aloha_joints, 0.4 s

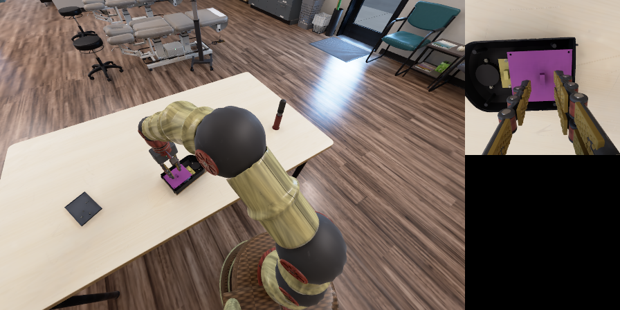R joints -41 16 28 82 0 54 3, 491 401 104, 0 0 -100, -62 79 0, 34. Torso joints 71. Base. Camera 49 187 793, 58 -8 -81, -13 -99 0
[-0.714, 0.272, 0.486, 1.431, 0.006, 0.946, 0.049, 0.26, 0.071, 0.000, 0.000, 0.000]

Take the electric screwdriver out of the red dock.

[-0.714, 0.263, 0.470, 1.424, 0.006, 0.984, 0.049, 0.29, 0.071, 0.000, 0.000, 0.000]
